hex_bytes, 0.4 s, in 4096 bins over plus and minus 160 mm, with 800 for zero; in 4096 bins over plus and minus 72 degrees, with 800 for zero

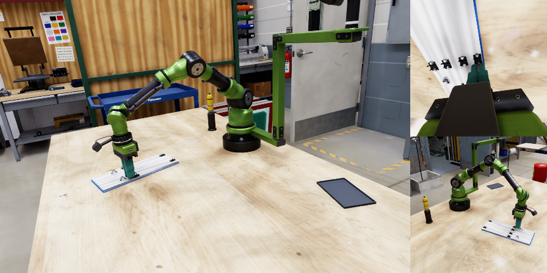R -311 445 919, 2 100 2, 65 0 -76, 6. Camera 473, -3 33 94, 100 8 0

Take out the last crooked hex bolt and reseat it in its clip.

8008077CA80281D7FEF60
